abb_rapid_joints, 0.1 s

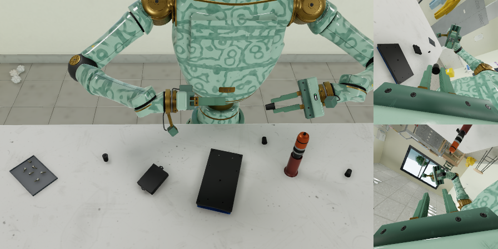R joints 53 54 -54 117 157 -44 71, 415 -59 1102, 0 100 0, -71 -1 -71, 33. L joints 43 57 -37 122 138 -63 11, 398 107 1070, -1 -95 -31, -68 -22 70, 19. Torso joints 322. Base. Camera 1143 -168 1772, -69 2 -72, 1 100 1
T_ROB_R: MoveAbsJ [52.7,54.1,-53.6,117.4,156.6,-44.0,71.3], vmax, fine, tool0;
T_ROB_R: g_MoveTo 32.8;
T_ROB_L: MoveAbsJ [43.0,57.3,-36.5,121.8,138.1,-63.2,11.4], vmax, fine, tool0;
T_ROB_L: g_MoveTo 19.1;
Set_torso [321.6];
Set_base [0.0,0.0,0.0];

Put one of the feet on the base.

T_ROB_R: MoveAbsJ [52.8,54.2,-53.4,117.4,156.8,-44.1,71.3], vmax, fine, tool0;
T_ROB_L: MoveAbsJ [40.1,47.0,-34.8,119.6,137.0,-56.1,5.4], vmax, fine, tool0;
T_ROB_L: g_MoveTo 0.1;
Set_base [-0.1,-0.1,0.0];
